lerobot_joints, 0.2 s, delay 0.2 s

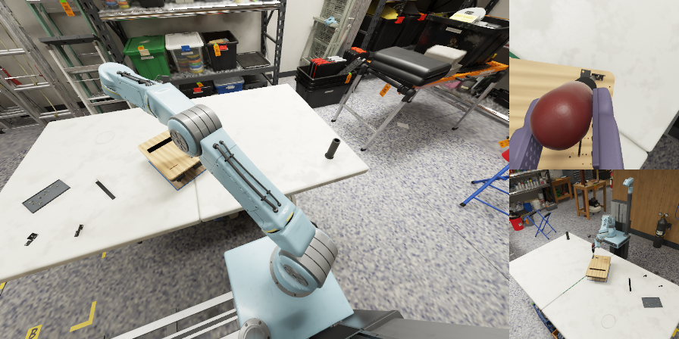R joints -31 53 6 40 -81 122 -152, 658 249 288, 17 -57 -81, -64 -69 35, 35. Torso joints 452. Base. Camera 9 157 673, 59 -21 -78, -34 -94 0
{"j1.pos": -30.6, "j2.pos": 52.8, "j3.pos": 5.6, "j4.pos": 40.0, "j5.pos": -81.1, "j6.pos": 121.8, "j7.pos": -152.1, "grip.pos": 48, "t1.pos": 451.7, "forward.pos": 0.0, "left.pos": 0.0, "turn_left.pos": 0.0}

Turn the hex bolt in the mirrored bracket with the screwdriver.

{"j1.pos": -31.5, "j2.pos": 54.4, "j3.pos": 4.5, "j4.pos": 38.4, "j5.pos": -82.1, "j6.pos": 123.2, "j7.pos": -154.3, "grip.pos": 35, "t1.pos": 451.1, "forward.pos": 0.0, "left.pos": 0.1, "turn_left.pos": 0.0}
